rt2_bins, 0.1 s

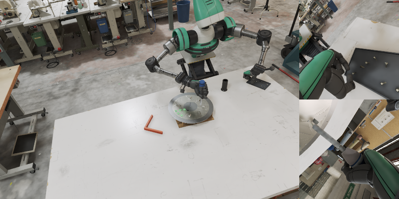R 687 -282 191, 99 -10 -7, 9 99 -14, 0, tips 35 64 102, 20 37 69, 5 35 69, -9 31 65, -21 30 63. L 483 209 13, 0 0 -100, 97 -25 0, 2, tips 17 -34 106, 18 -60 108, 7 -44 74, -10 -40 66, -21 -39 60. Base. Camera 1561 -770 1064, -75 12 -66, 26 96 -13

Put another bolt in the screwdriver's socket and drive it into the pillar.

0 128 128 128 128 128 128 255 128 128 128 128 128 128 128 128 128 128 128 128 128 128 128 128 128 128 128 128 128 249 128 128 128 128 128 128 128 128 128 128 128 128 128 128 128 128 128 128
